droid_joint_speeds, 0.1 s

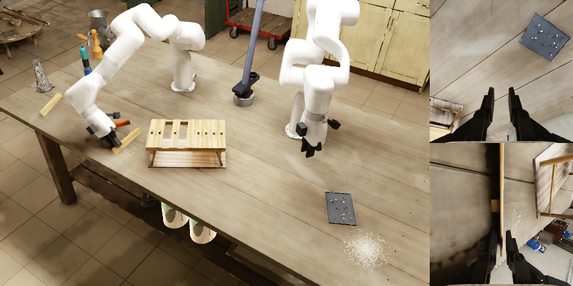R joints 24 48 -41 97 71 80 127, 609 -269 33, -6 66 -75, -7 75 66, 15. L joints -16 -23 -10 144 -4 59 123, 369 480 200, 0 0 -100, 57 82 0, 24. Camera 1419 793 1126, -63 -42 -65, -56 83 0

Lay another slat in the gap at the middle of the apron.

[0.13, 0.09, -0.19, 0.01, 0.15, 0.11, -0.06, 1.00, 0.00, 0.00, 0.00, 0.00, 0.00, 0.00, 0.00, 0.73]
